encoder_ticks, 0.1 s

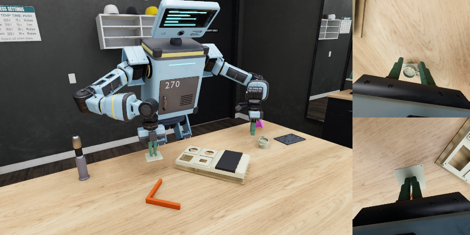R joints 69 61 -65 115 -112 88 61, 410 -313 863, 0 0 -100, 19 98 0, 7. L joints 70 47 -65 106 -115 90 -80, 454 244 853, 2 -3 -100, -73 68 -4, 42. Torso joints 466. Base. Camera 1205 -585 1294, -85 42 -31, 46 89 -5
2828,2742,1308,3352,778,3046,2744,7,2846,2588,1311,3258,735,3076,1137,42,466,0,0,2048

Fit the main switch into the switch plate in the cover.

2828,2686,1310,3351,756,3075,2882,0,2813,2631,1334,3298,730,3052,1232,42,466,0,0,2048
